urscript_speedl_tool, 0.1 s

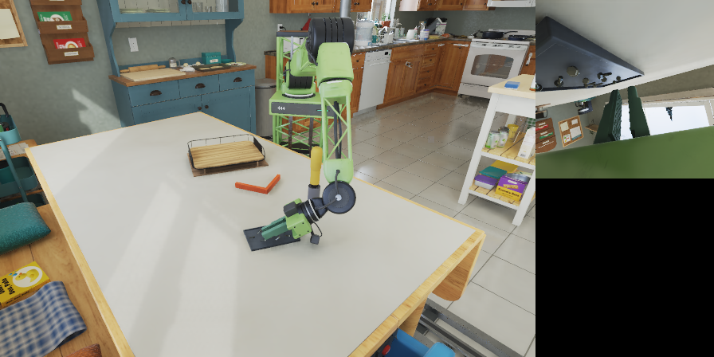R -19 572 743, -87 49 -2, 3 0 -100, 12. Base. Camera 600, 0 47 89, 100 1 0

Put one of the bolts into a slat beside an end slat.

speedl(in_tool([0.025, -0.019, 0.026, 0.15, 0.00, 0.09]), a=5)
rq_move(230)
set_base([0.000, 0.000, 0.00])
